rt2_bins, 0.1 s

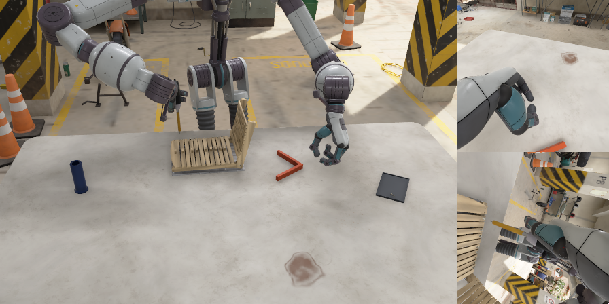R 255 -261 208, -14 90 -42, -96 -23 -18, 0, tips 86 117 97, 31 58 100, 6 49 87. L 717 14 122, -15 -49 -86, -93 -21 29, 1, tips 24 -43 133, 27 -74 135, 9 -54 93. Base. Camera 1711 -815 966, -75 37 -54, 44 90 0

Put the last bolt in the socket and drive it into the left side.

0 126 127 122 128 128 128 255 128 128 128 128 128 128 128 128 128 133 136 126 133 130 141 253 128 128 128 128 128 128 128 128 128 128 128 128
